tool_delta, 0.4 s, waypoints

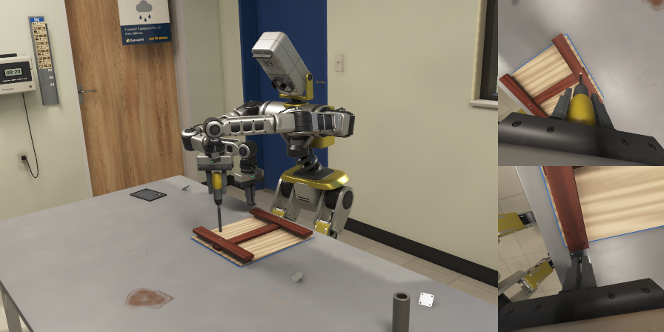R -30 707 1894, 0 100 0, -79 0 -62, 6. L -131 552 1592, 0 100 -2, -99 0 12, 34. Base. Camera 1529, -1 29 96, 100 5 0

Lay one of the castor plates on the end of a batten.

R526500502500500500494 L500499499499499501490 B499500500
